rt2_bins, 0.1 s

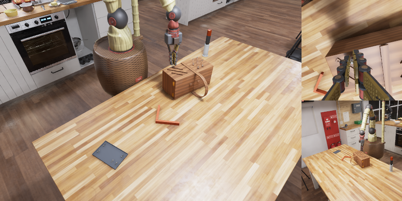R 398 123 952, 8 -4 -100, 39 92 -1, 6. Base. Camera 1090 -684 1587, -55 49 -67, 68 73 -2

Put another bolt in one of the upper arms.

0 128 128 127 128 128 128 254 128 128 128
